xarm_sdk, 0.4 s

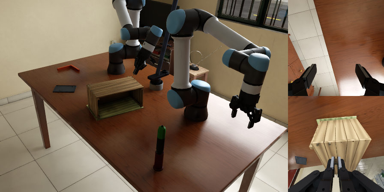R 251 54 987, 46 -11 -88, 28 96 2, 6. L 275 794 1021, -1 0 -100, -21 -98 1, 84. Camera 1223 1163 1638, -60 -63 -49, -74 67 4
right.set_servo_cartesian([251.4, 54.3, 986.8, 178.5, 28.5, 163.3])
right.set_gripper_position(59)
left.set_servo_cartesian([274.8, 793.7, 1021.3, 179.7, 0.4, -12.0])
left.set_gripper_position(832)

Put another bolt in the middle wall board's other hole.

right.set_servo_cartesian([237.1, 76.0, 957.1, 181.6, 30.6, 168.4])
right.set_gripper_position(0)
left.set_servo_cartesian([274.9, 793.6, 1021.3, 179.9, 0.5, -12.0])
